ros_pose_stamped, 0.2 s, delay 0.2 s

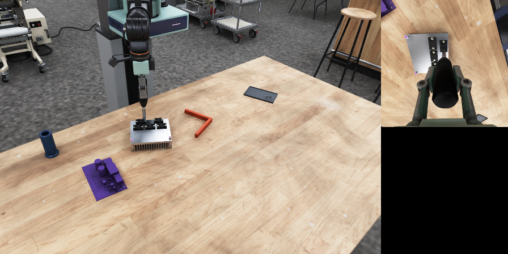R 544 -308 181, 0 1 -100, -87 49 1, 33. Base. Camera 1345 -762 723, -60 52 -61, 63 78 4
pose: {position: {x: 0.5438, y: -0.3082, z: 0.1810}, orientation: {x: -0.505, y: 0.863, z: 0.006, w: 0.003}}
gripper: {position: 0.0333}
base: {forward: 0.0000, left: 0.0000, turn_left: 0.000}

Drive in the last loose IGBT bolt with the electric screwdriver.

pose: {position: {x: 0.5450, y: -0.3078, z: 0.1889}, orientation: {x: -0.505, y: 0.863, z: 0.006, w: 0.004}}
gripper: {position: 0.0146}
